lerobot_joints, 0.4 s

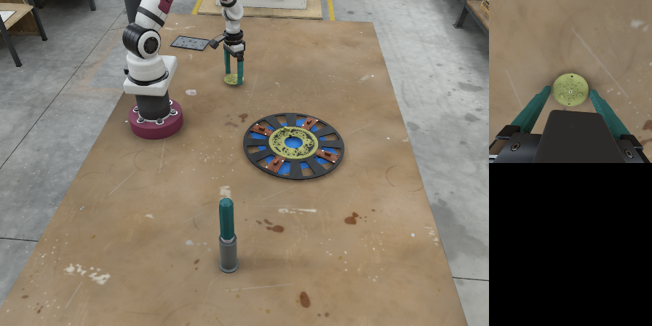R joints -52 39 116 -7 29 8, 220 283 781, 0 0 -100, 60 -80 0, 80. Camera 385 -996 1563, -7 72 -69, 100 10 0
{"j1.pos": -52.1, "j2.pos": 39.0, "j3.pos": 115.9, "j4.pos": -6.8, "j5.pos": 29.0, "j6.pos": 7.7, "grip.pos": 100}

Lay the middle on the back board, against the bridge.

{"j1.pos": -52.1, "j2.pos": 40.2, "j3.pos": 115.9, "j4.pos": -6.4, "j5.pos": 27.3, "j6.pos": 8.1, "grip.pos": 100}
